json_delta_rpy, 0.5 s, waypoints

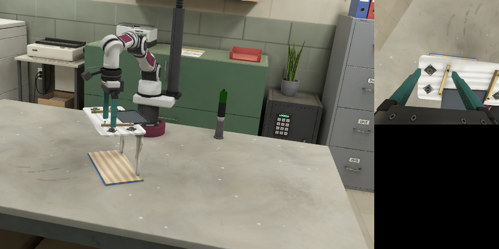R 541 12 226, 0 0 -100, -80 -60 1, 80. Camera 1778 473 669, -94 -15 -32, -19 98 9

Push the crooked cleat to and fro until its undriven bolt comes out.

{"arm": {"position": {"x": 0.0, "y": 0.0, "z": -18.0}, "rotation": {"roll": 0.1, "pitch": 0.2, "yaw": 0.2}}}
